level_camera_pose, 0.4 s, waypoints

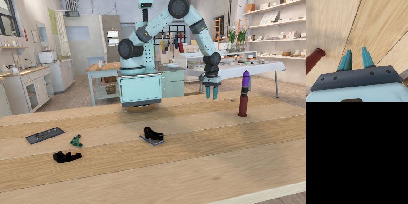R 332 310 1055, 5 100 5, -71 0 70, 32. Camera 392, -2 29 96, 100 6 0
R583578514505600505429500570032

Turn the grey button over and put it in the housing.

R615583538507599507429500571032
